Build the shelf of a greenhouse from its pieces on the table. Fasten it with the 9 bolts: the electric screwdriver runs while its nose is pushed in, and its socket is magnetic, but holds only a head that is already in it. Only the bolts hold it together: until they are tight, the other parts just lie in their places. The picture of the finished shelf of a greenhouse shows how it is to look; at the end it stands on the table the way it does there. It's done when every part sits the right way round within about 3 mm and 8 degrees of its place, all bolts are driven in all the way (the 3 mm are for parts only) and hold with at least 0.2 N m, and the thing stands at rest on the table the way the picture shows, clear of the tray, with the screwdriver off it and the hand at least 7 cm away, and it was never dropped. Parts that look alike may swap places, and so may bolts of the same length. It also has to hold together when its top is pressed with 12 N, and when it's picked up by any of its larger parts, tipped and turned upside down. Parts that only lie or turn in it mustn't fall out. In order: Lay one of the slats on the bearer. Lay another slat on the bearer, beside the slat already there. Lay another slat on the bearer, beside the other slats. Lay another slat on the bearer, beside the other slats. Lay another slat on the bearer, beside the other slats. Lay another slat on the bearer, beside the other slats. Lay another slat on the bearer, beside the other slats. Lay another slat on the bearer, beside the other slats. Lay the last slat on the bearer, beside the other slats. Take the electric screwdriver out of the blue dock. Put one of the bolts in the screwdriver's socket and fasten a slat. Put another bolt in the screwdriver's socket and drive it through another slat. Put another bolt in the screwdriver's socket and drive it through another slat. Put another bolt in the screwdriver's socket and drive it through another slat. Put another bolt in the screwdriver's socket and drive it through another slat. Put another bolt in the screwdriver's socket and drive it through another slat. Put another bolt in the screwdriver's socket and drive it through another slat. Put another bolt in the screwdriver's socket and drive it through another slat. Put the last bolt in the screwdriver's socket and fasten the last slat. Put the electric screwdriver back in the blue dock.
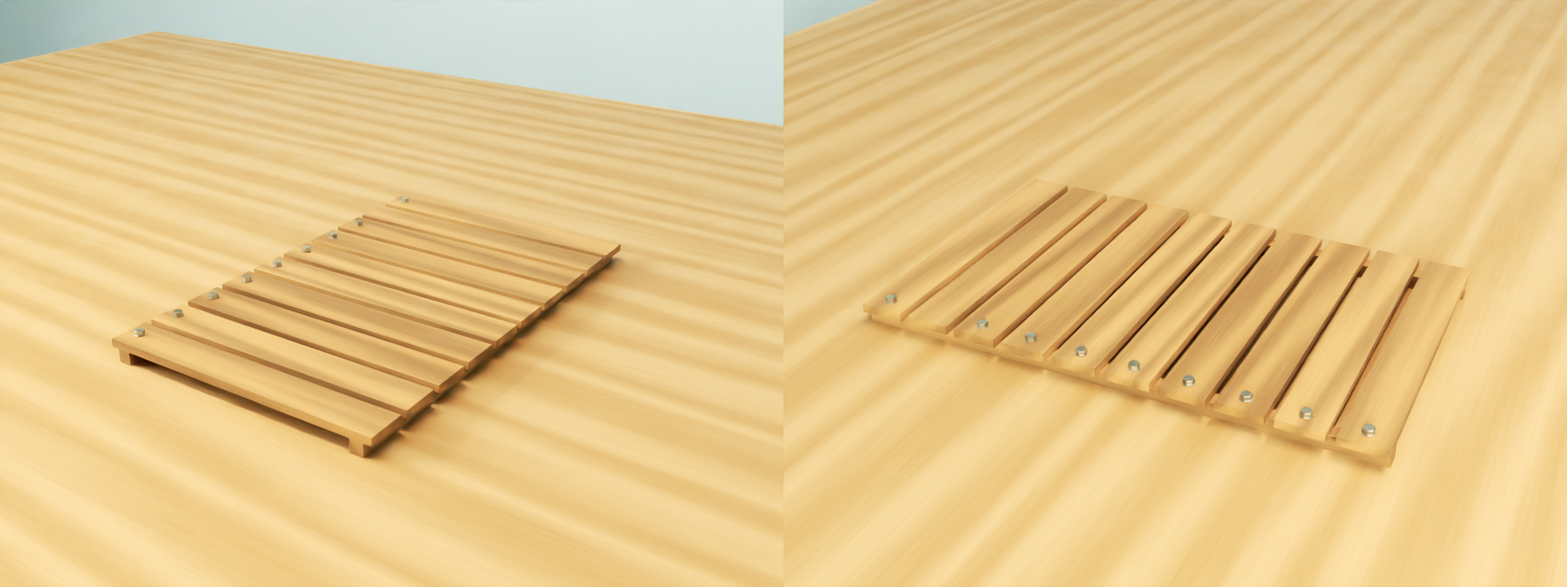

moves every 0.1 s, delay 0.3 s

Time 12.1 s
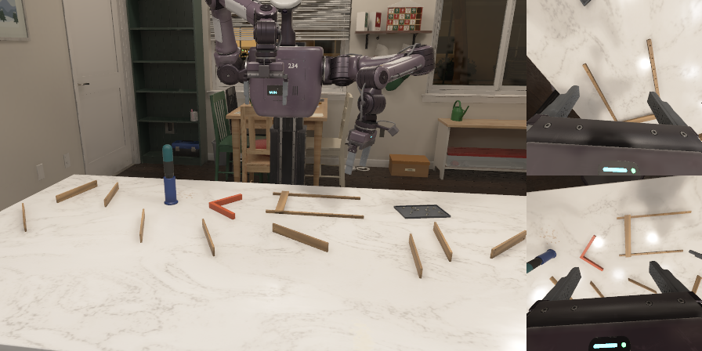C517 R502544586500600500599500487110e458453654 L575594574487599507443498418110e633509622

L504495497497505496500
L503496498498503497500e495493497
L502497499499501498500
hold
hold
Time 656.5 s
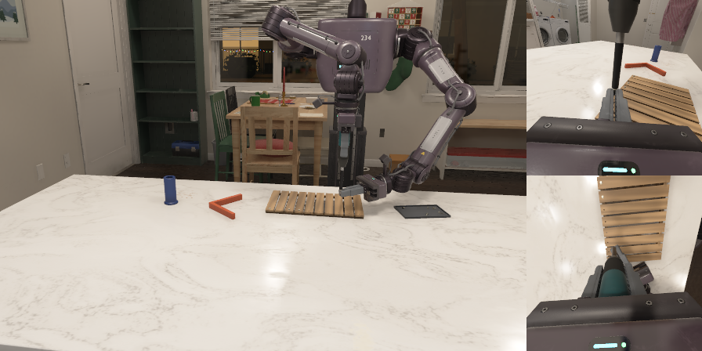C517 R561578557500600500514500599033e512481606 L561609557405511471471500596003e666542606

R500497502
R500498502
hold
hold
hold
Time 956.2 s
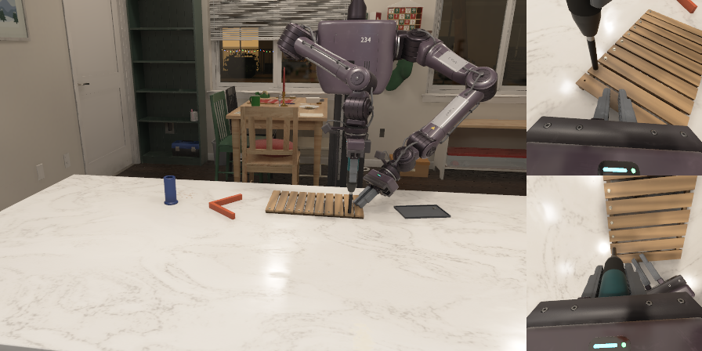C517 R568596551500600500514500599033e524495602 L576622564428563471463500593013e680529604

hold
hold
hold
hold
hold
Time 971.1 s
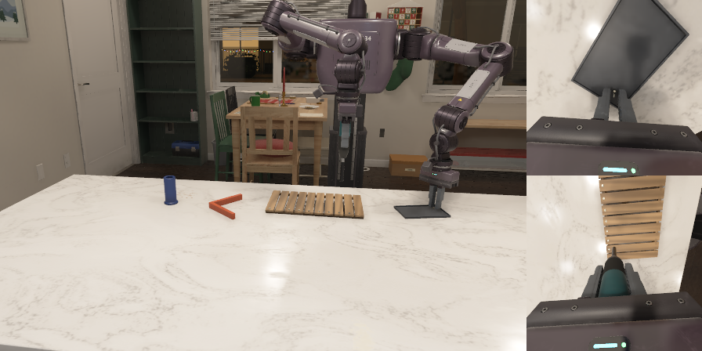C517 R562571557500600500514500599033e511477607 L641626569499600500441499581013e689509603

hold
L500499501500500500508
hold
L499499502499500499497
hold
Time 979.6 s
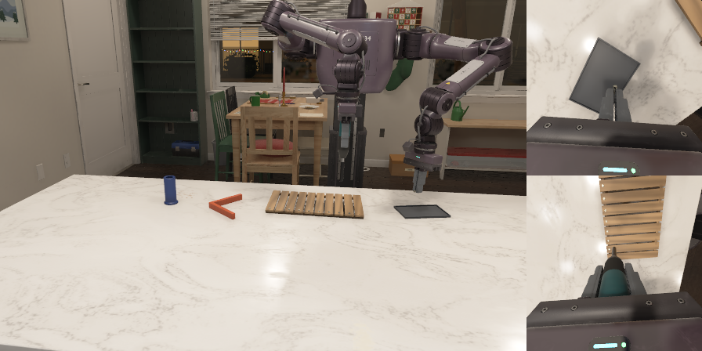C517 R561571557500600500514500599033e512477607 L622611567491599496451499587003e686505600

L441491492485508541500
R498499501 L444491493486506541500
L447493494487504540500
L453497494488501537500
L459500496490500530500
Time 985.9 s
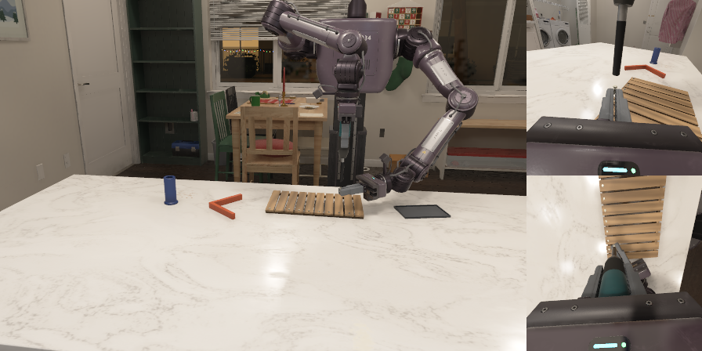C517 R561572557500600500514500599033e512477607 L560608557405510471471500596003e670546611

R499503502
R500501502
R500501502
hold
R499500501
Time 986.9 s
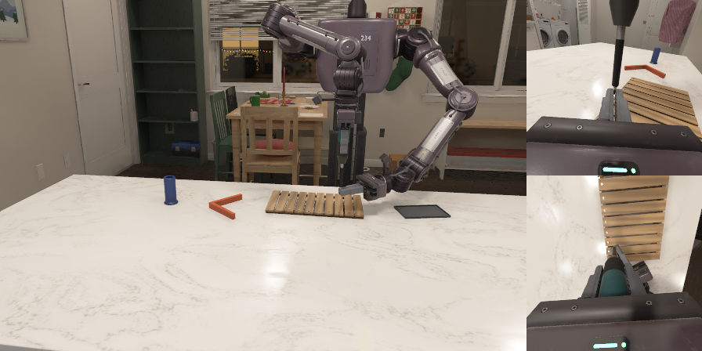C517 R561576557500600500514500599033e512479606 L560608557405510471471500596003e670546611

hold
L500498501
hold
hold
hold
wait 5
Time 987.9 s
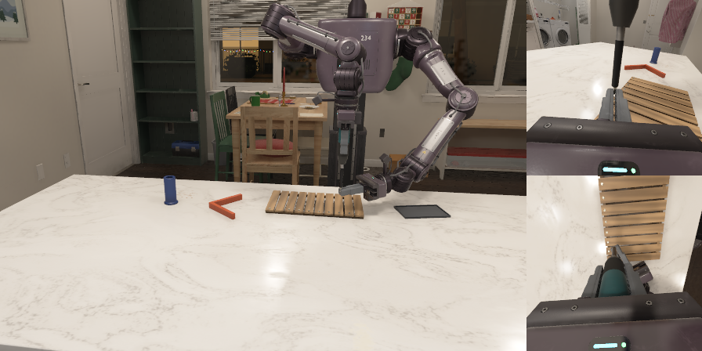C517 R561576557500600500514500599033e512480606 L560608557405510471471500596003e670546611

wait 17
R499500501
R500501501
R500503501
R500503502
R499503502
R499504502 L499497501499500501500
R499504501
R499504501
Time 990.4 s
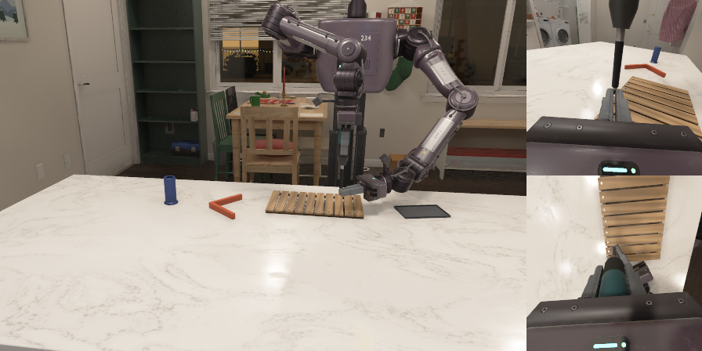C517 R561577557500600500514500599033e512480606 L561609557405511471471500596003e670546611

R499504502
hold
hold
R500499502
R500498502
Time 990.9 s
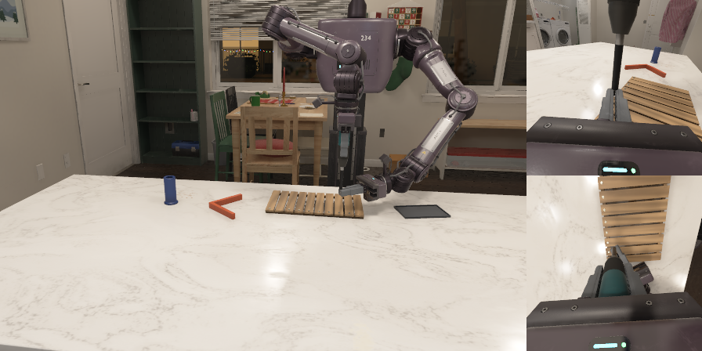C517 R561578557500600500514500599033e512481606 L560609557405510471471500596002e669546611

R499497501
hold
R500499502
L500499502
R500499502
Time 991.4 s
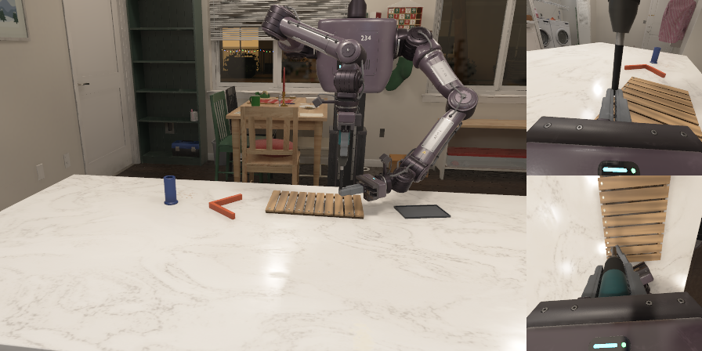C517 R561578557499600500514500599033e512481606 L560609557405510471471500596002e670546611

hold
hold
hold
hold
hold
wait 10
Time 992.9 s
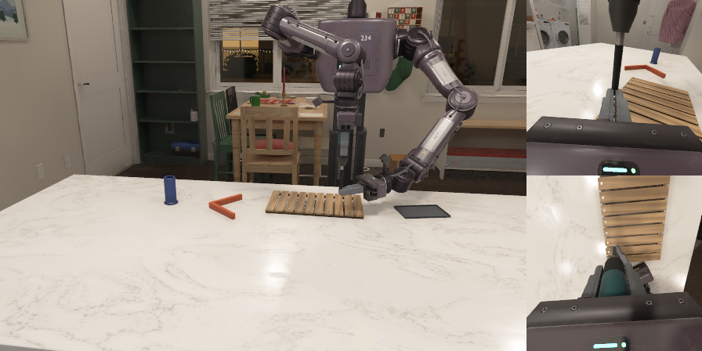C517 R561577557500600500514500599033e512481606 L560608557405510471471500596002e670546611

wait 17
L500499501500500500510
hold
hold
hold
hold
hold
L501499502
R499496501 L507499503
R499494501 L514499505500500498500
R499492502 L520503509502499493500e518486496
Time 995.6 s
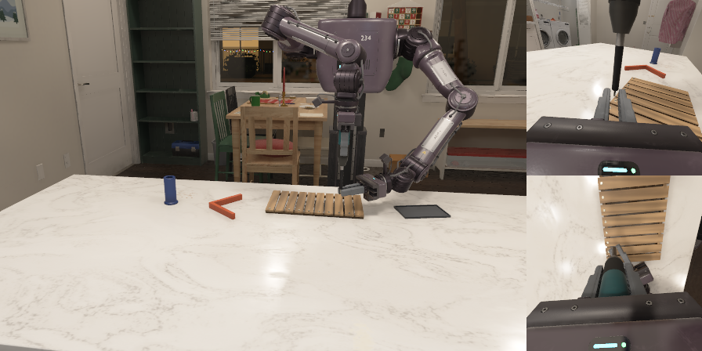C517 R561578557500600500514500599033e512481606 L560608557405510471471500596012e670546611

R501492501 L521506512504498487500
R505495499 L519511515506497480500
R509500497 L517516517508496474500
R512506494 L516518517508496473500
R515510492 L515516515508497476500
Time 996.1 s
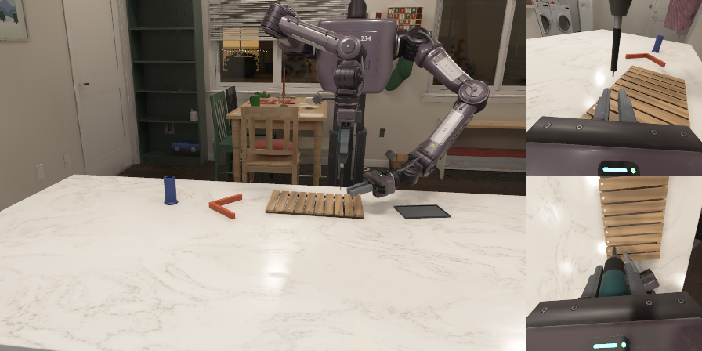C517 R562575557500600500514500599033e511480607 L569610561408525470469500595012e678540610

R516511492 L510514511506498483500
R516510492 L505512506503499491500
R516511493 L501509504501500496500
R515511493 L500507502
R512511495 L500505501
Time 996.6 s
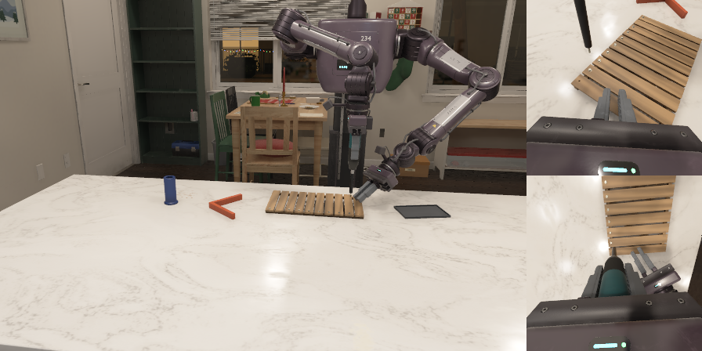C517 R569579553500600500514500599033e520483604 L576619568426561471463500593012e684529607

R507510498 L499504501
R502508500 L499504501
R499505501 L500505502
hold
hold
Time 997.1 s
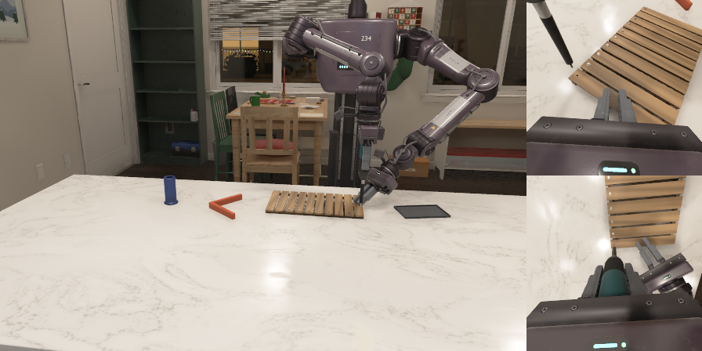C517 R576587549500600500514500599033e530489602 L577622569428563471463500593012e683530607

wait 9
R499499501
hold
hold
hold
hold
hold
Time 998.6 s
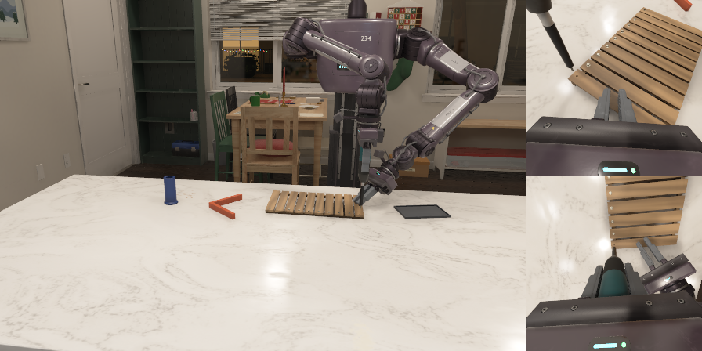C517 R576588549500600500514500599033e531490602 L577622569428563471463500593012e683530607

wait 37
R499501501
R498504501
R498505502
R498505502
R498504501
R498503501
R499501501
R500500501500501500500
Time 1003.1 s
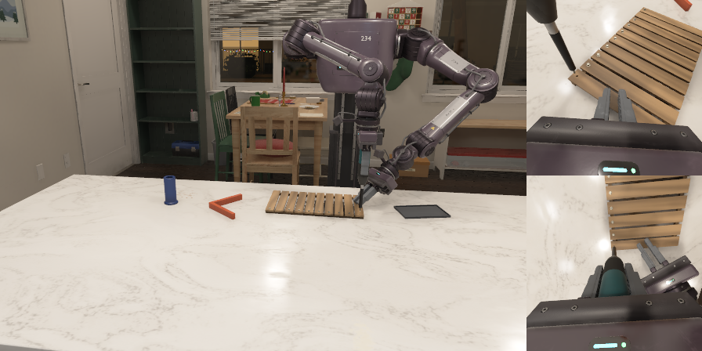C517 R576590549500600500514500599033e531492602 L577622569428563471463500593012e683530607

R500500501
R499501502
R499501502
hold
R499500501
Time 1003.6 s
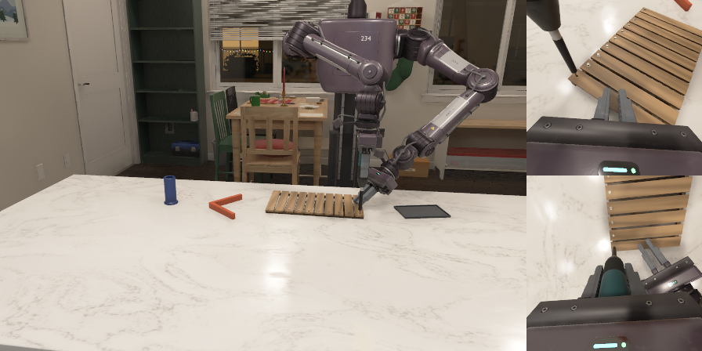C517 R576592549500600500514500599033e531493602 L577622569428563471463500593012e683530607

R499501501
hold
hold
hold
hold
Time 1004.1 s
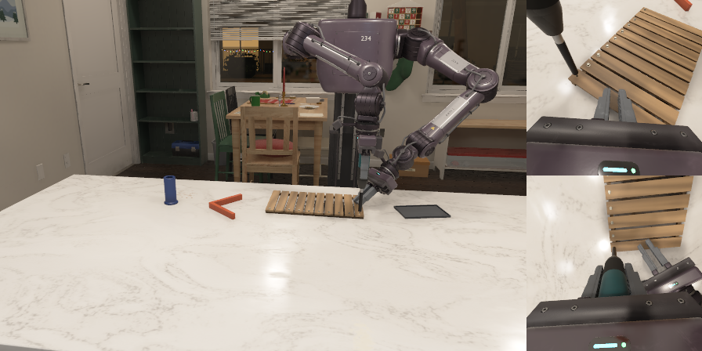C517 R576593549500600500515500599033e531494602 L577622569428563471463501593012e683530607

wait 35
R499499501
R499501501e503499500
R499503501 Le496500498
R499503501
R499504501
R499505502
R499505502
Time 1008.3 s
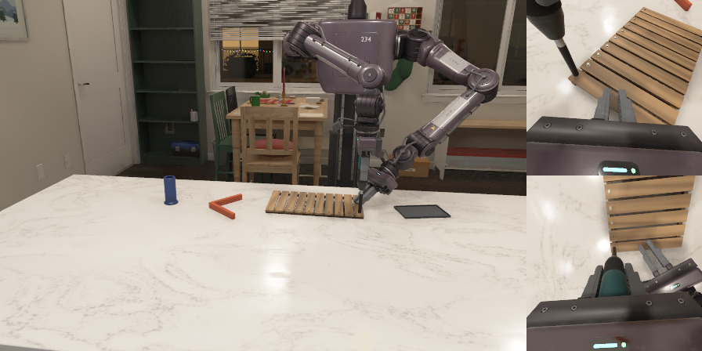C517 R576594549500600500515500599033e532493602 L577622569428563471463501593012e683530606

R499505502
hold
hold
R499504501
hold
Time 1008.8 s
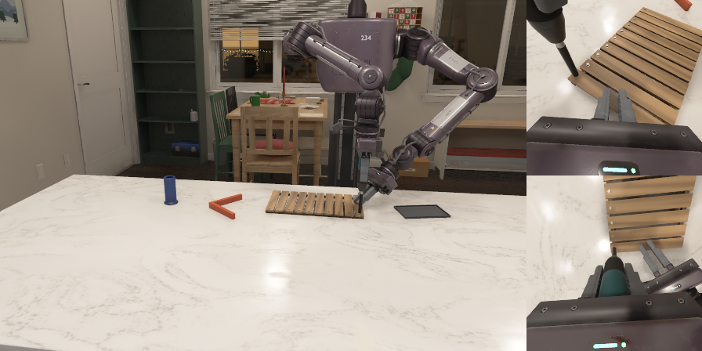C517 R576595550499600500515500599033e533494602 L577622569428563471463501593012e682530606

hold
R499505502
hold
hold
R499504501
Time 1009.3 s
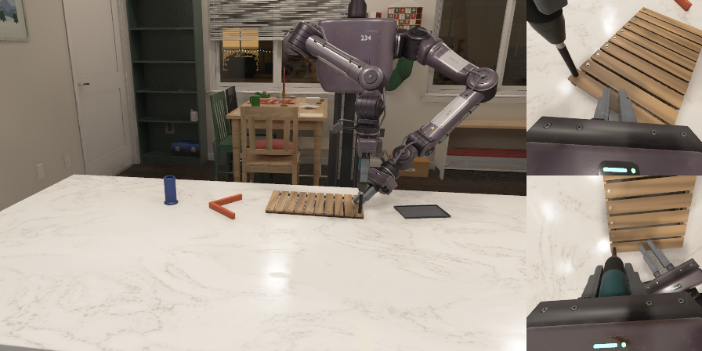C517 R576596549499600500514500599033e533494602 L577622569428563471463501593012e682530606

hold
hold
R499505502
hold
hold
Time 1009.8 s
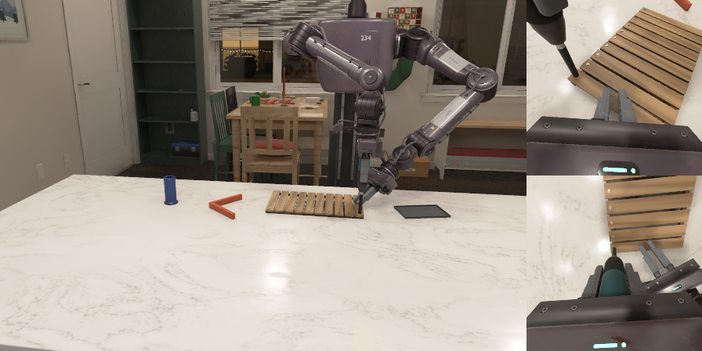C517 R576596549499600500514500599033e533494602 L577622569428563471463501593012e682530606

hold
hold
hold
hold
R499505502
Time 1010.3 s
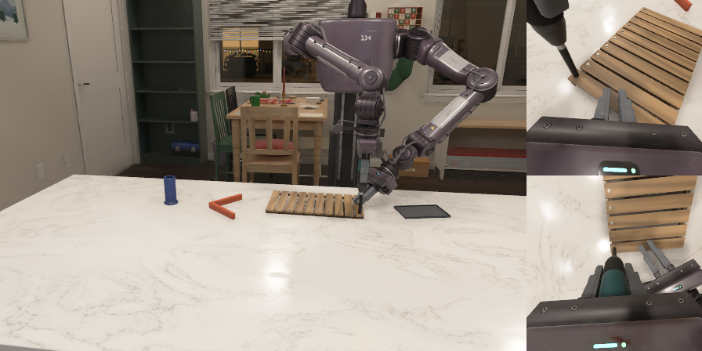C517 R576596550499600500514500599033e533494602 L577622569428563471463501593012e682530606

hold
hold
R499504501
hold
hold
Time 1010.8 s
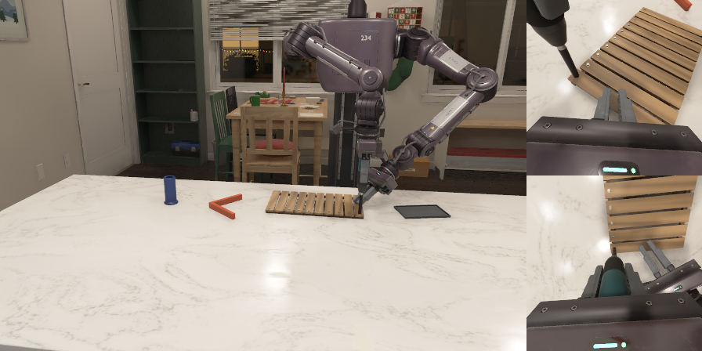C517 R576596550499600500514500599033e533494602 L577622569428563471463501593012e682530606

R499505501
hold
hold
R499505502
hold
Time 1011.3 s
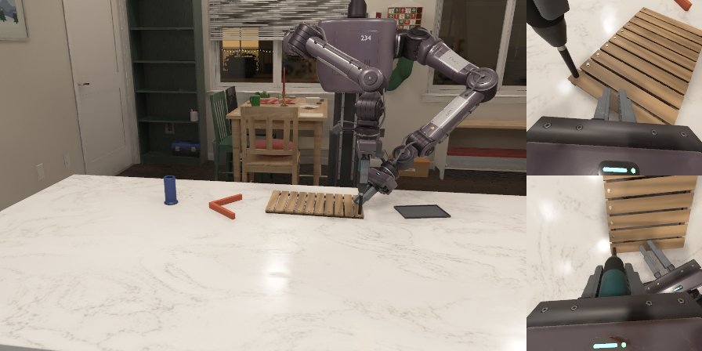C517 R576596549499600500514500599033e533495602 L577622569428563471463501593012e682530606

hold
hold
hold
hold
hold
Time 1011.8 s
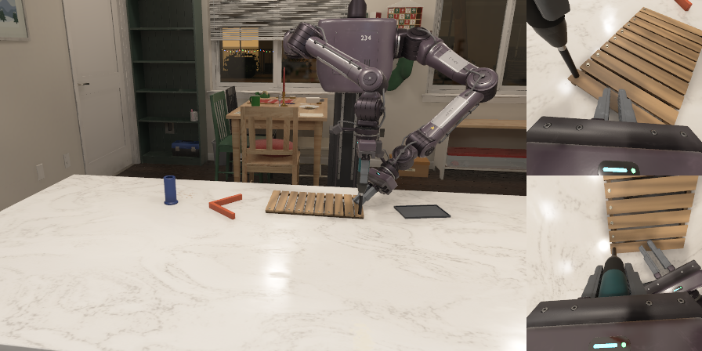C517 R576597550500600500514500599033e533495602 L577622569428563471463501593012e682530606

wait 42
R499503502
R499501502
R499497502
R499494502
R499489502
R499480501 L502505502501500499505
R499473502 L501501503
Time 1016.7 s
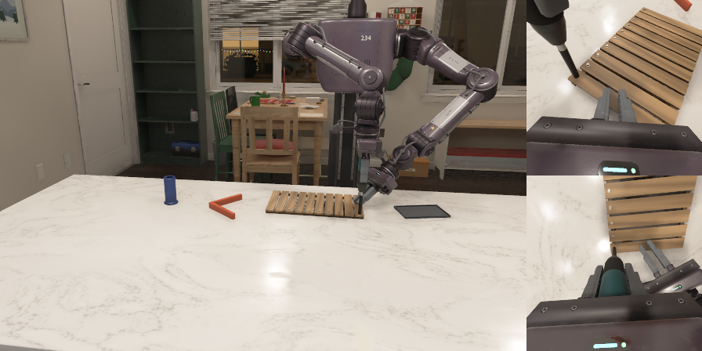C517 R576596550499600500514500599033e533494602 L577622569428563471463501593012e682530606

R500469502 L501496503500500498515
R500464501 L504486501
R500461501 L510475498500500500510
R499466502 L521469497
R499475503 L531466495500500500510
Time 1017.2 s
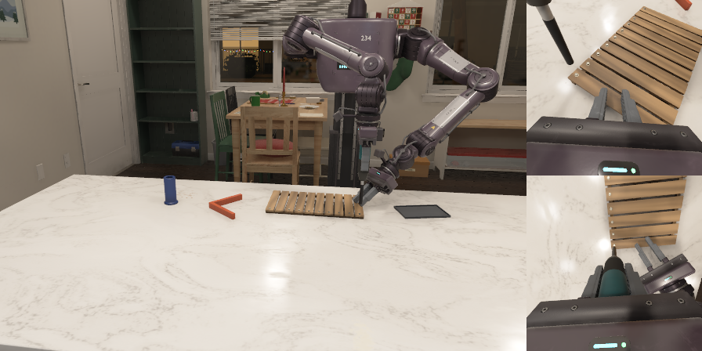C517 R576585549500600500515500599033e530488602 L577622569428564472463500593027e683529606

R499485502 L538466493502500494500
L541468493505500487507
R498499501 L541470494508500480500
L542471496511498473504
L542471495514489471500
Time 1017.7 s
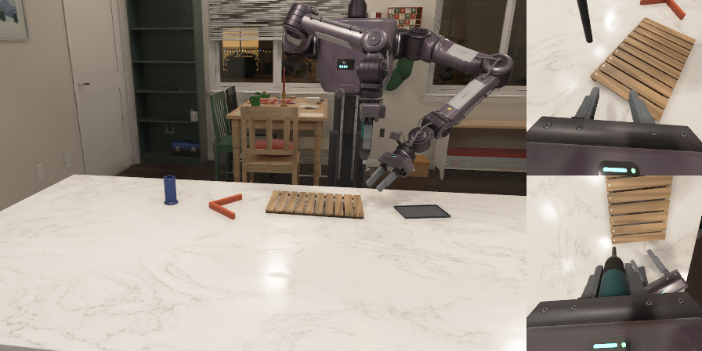C517 R576570550500600500514500599033e529479604 L591606567431567472463500593047e696516612

L539472495516477473500e481473477
L536475496516465478500
L534476496515457482500
L532478497514452486500e481483484
Re503502500 L529477498513449491505e484471489
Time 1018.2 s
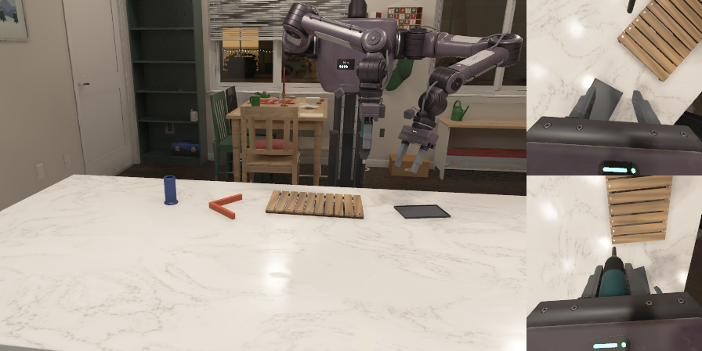C517 R576570549500600500515500599033e528479604 L612591564465592483452498588058e697500609

L528476498510448495500e491463497
L529475497506447497500e499466506
L529473497502447499500e507477511
L528475498501449499505e510485514
L524479499500457499497
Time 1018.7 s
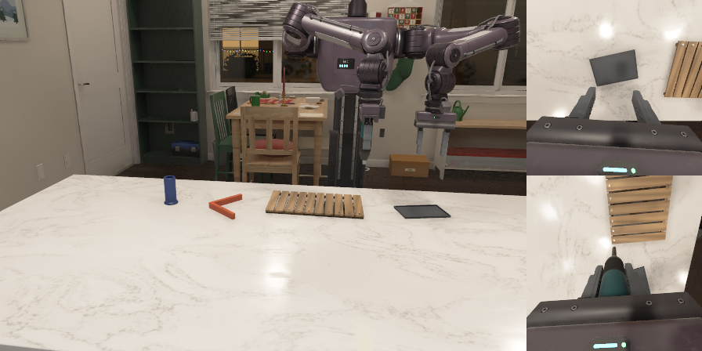C517 R576571549500600500514500599033e529480604 L631578562498600498401498510058e690487604

L516485500500469499500e506495507
L508490500500481500500
hold
hold
hold
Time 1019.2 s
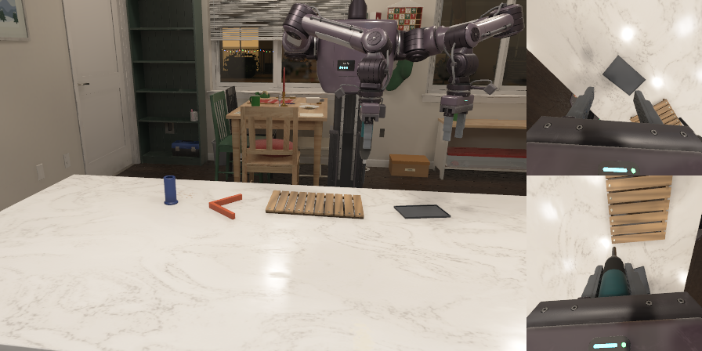C517 R576570549500600500514500599033e528480604 L644566561500600499423499436063e696479612

L500499502
hold
hold
hold
hold
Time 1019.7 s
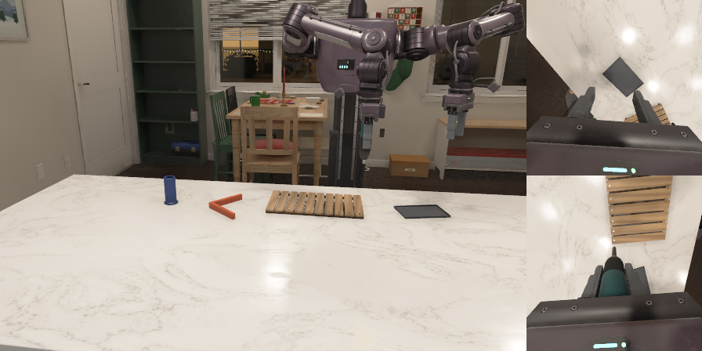C517 R576570549500600500515500599033e528480604 L646565561500600499431500428060e696478612

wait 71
R496498503
R489498504
R478498507
R466499512
R457499516e462494509
R454499517
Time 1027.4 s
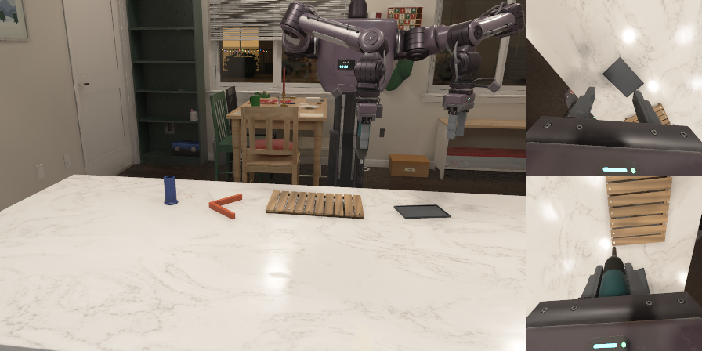C517 R573570550500600500514500599033e526479604 L646565561500600499431500428060e696478612

R453499517
R453499516
R452499516e466497519
R452500516
R452500515
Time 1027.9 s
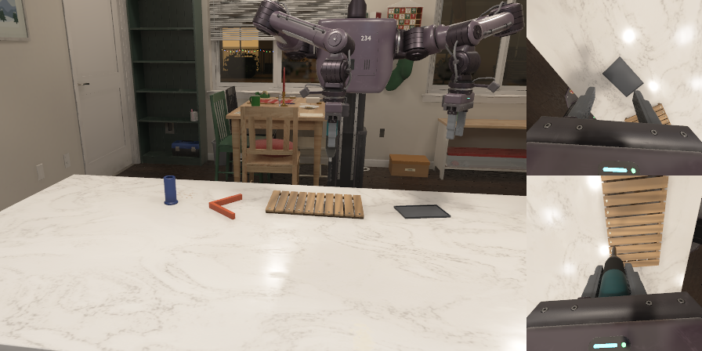C517 R549571557500600500514500599033e505477609 L646565561500600499431500428060e696478612

R452499515e472498521
R452499516
R453499516500500500500
R453499517
R452497517e480500526
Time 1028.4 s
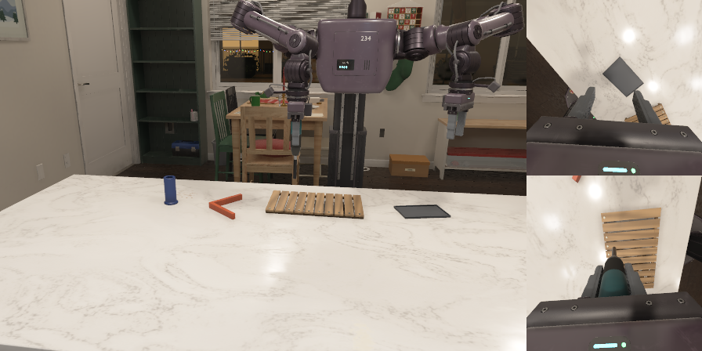C517 R523571564500600500514500599033e485476621 L646565561500600499431500428060e697479612

R452496517
R451497517
R451497516
R452498517e488502521
R453497516
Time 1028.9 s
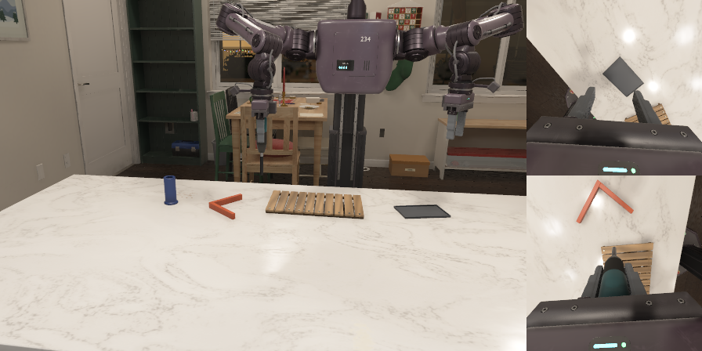C517 R496571572500600500514500599033e471476636 L646565561500600499431500428060e697479612

R452497516
R453498515
R455498514
R461498513
R472498510
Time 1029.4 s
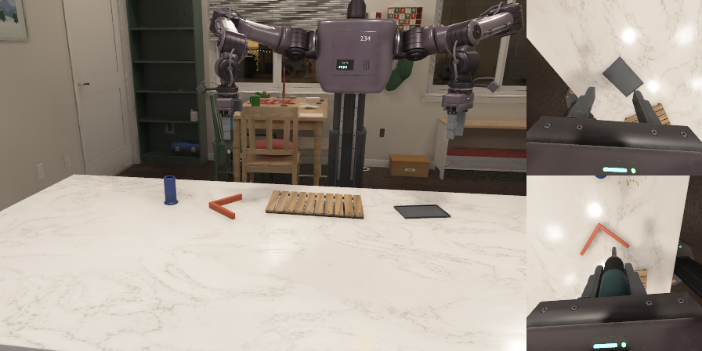C517 R472570579500600500514500599033e463479650 L645565561500600499431500428060e696479612

R484498506
R495497503
hold
hold
hold
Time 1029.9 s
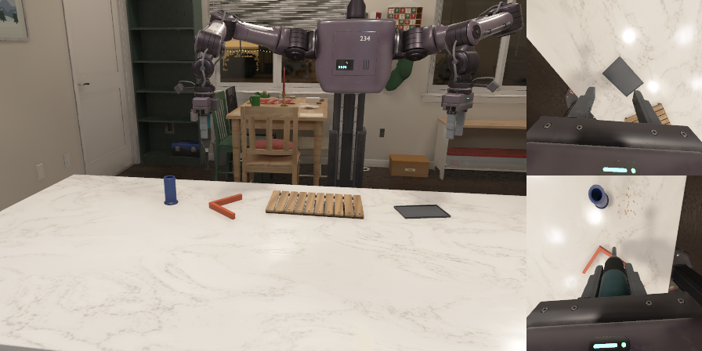C517 R452570584500600500514500599033e461481655 L645565561500600499431500428060e696479612

hold
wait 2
B500499500
B502492500
B505480500
R498500501 B508466501
